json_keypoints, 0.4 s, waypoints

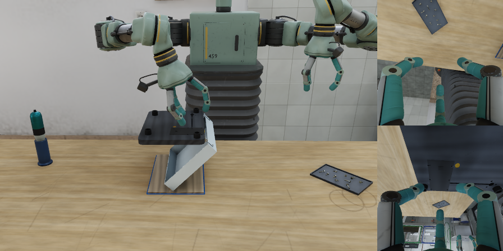R 589 -122 223, 0 36 -93, -89 42 17, 73, tips 0 -44 147, 39 22 147, -38 22 147. L 425 271 261, 0 -1 -100, 64 -77 1, 78, tips 0 47 146, 41 -23 147, -41 -24 146. Base. Camera 1416 -90 515, -93 -4 -37, -4 100 -1
{"right": {"points": [589.5, -165.6, 335.3, 630.4, -141.8, 215.7, 548.0, -102.5, 231.2], "thumb": [0.0, -44.3, 146.7], "index": [38.6, 22.1, 146.7], "middle": [-38.2, 21.9, 146.7]}, "left": {"points": [425.0, 271.9, 381.1, 456.0, 233.0, 261.3, 393.7, 308.7, 260.8], "thumb": [0.0, 46.9, 146.4], "index": [40.7, -23.4, 146.7], "middle": [-40.7, -23.6, 146.3]}, "base": [0.0, 0.0, 0.000]}

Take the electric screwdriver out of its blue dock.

{"right": {"points": [588.8, -165.3, 351.8, 636.5, -144.9, 230.8, 540.4, -98.4, 249.2], "thumb": [0.0, -52.3, 146.7], "index": [45.5, 26.1, 146.7], "middle": [-45.2, 25.9, 146.7]}, "left": {"points": [425.0, 272.1, 381.4, 456.3, 232.8, 261.7, 393.4, 309.3, 261.1], "thumb": [0.0, 47.1, 146.4], "index": [41.0, -23.5, 146.7], "middle": [-41.1, -23.9, 146.1]}, "base": [0.0, -0.7, 0.000]}
